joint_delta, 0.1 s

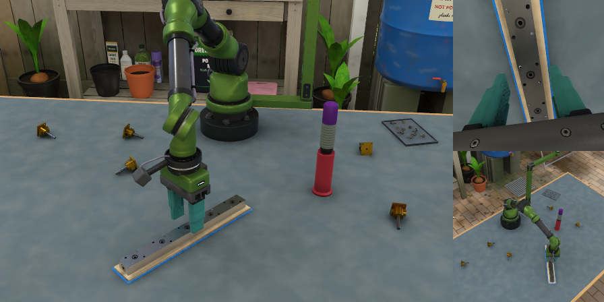R joints 20 46 26 82 -41 68 -148, 501 -31 51, 0 0 -100, -64 -77 0, 50. Camera 1293 145 668, -86 -10 -50, -11 99 -1

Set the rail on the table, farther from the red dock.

R501508496513502476516500
